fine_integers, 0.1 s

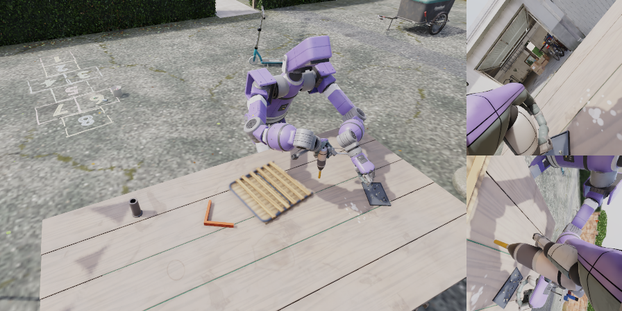R 635 -137 237, 55 56 -62, -79 60 -17, 0, tips 69 93 79, 21 48 93, 5 42 78, -13 45 54. L 711 27 94, 34 22 -92, -94 13 -31, 0, tips 18 -40 106, 19 -53 108, 7 -44 68, -10 -42 60. Base. Camera 1320 -912 1063, -70 31 -64, 42 91 -1
63497,-13729,23667,-10847,19763,3090,0,6940,9329,7925,2146,4845,9315,474,4194,7791,-1306,4490,5428,71116,2685,9381,-18372,20232,-894,0,1822,-4031,10625,1891,-5310,10793,682,-4386,6801,-987,-4179,5987,0,0,0

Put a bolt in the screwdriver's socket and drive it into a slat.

63345,-12281,20659,-11001,19712,3478,0,6461,9543,8065,2149,4531,8663,484,4241,7133,-1285,4594,5141,69194,1568,9671,-14979,21153,-938,0,1864,-4241,10528,1991,-5110,10594,679,-4393,6820,-984,-4180,5931,1,-1,0
